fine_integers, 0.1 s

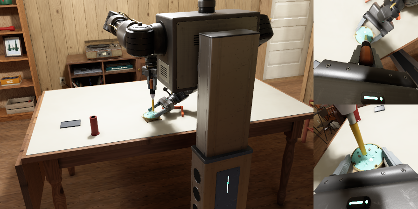R 531 70 796, -9 92 -38, 100 9 0, 90. L 530 71 955, 0 0 -100, -84 -54 0, 29. Base. Camera -955 549 1509, 87 -29 -39, -33 -94 -3
53056,6988,79581,-14083,-15447,-9394,9049,52960,7137,95468,27517,-15141,-75,2881,0,0,0

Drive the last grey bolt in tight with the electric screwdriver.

53096,6962,79340,-14119,-15540,-9430,9063,54159,6597,95650,27522,-15151,-21,0,3,0,-2
